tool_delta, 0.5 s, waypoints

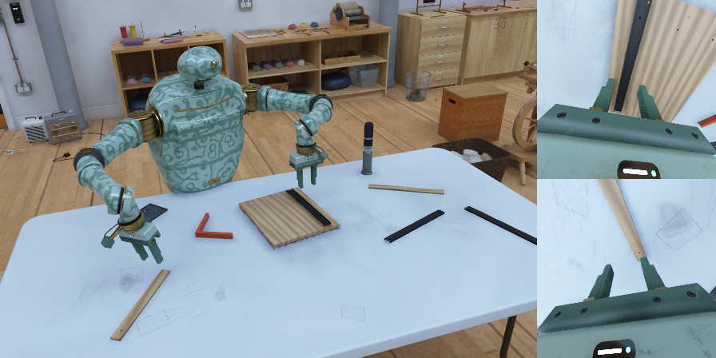R -378 782 1068, 19 97 12, -87 11 48, 48. L 97 767 1449, 1 100 1, -91 1 -42, 41. Base. Camera 893, -2 46 89, 100 5 0

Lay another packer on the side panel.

R538502509485521476500 L500500500500500500500 B500500500
